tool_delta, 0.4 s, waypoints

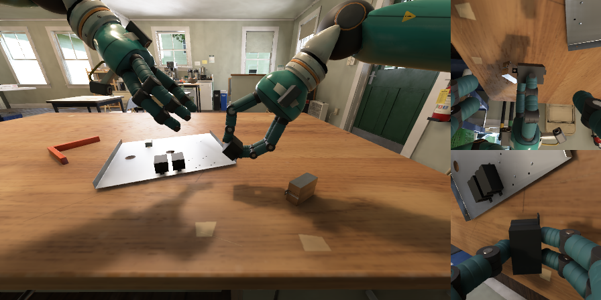R 22 116 293, -65 76 1, 76 65 -7, 21, tips 0 -19 145, 12 19 146, -12 19 146. L -71 51 284, 69 73 0, -1 1 100, 89, tips 0 54 145, 12 -52 146, -12 -52 146. Base. Head 0 24. Camera 211, 0 41 91, 100 0 0

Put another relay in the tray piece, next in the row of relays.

R489490506509498492485t500513495i500489496m500488496 L497497532500497501501t500500500i500500500m500500500 B500500500 E500500
